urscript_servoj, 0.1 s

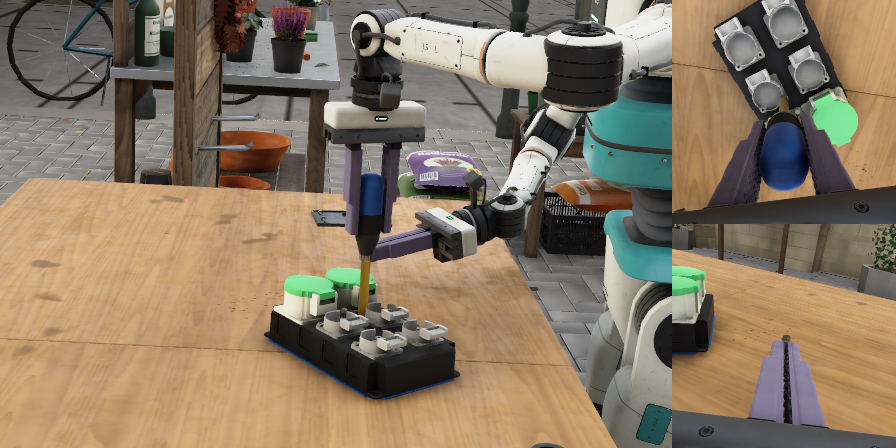R joints 24 21 -84 92 -62 -46 -80, 468 70 825, 85 49 -18, 50 -87 0, 3. L joints 77 62 -79 102 85 -91 -25, 452 321 946, 0 -3 -100, 90 43 -1, 36. Torso joints 409. Base. Camera 337 1789 1363, 10 -96 -27, -99 -12 6
servoj([0.4233, 0.3648, -1.4661, 1.6136, -1.0775, -0.7974, -1.4042]) # right
rq_move(250) # right
servoj([1.3508, 1.0755, -1.3797, 1.7838, 1.4905, -1.5804, -0.4346]) # left
rq_move(184) # left
set_torso([0.409])
set_base([0.000, 0.000, 0.0000])

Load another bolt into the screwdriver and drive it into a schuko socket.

servoj([0.4238, 0.3654, -1.4657, 1.6140, -1.0767, -0.7967, -1.4039]) # right
rq_move(255) # right
servoj([1.3492, 1.0631, -1.3931, 1.7994, 1.4625, -1.5856, -0.4101]) # left
rq_move(254) # left
set_base([0.000, 0.000, -0.0001])
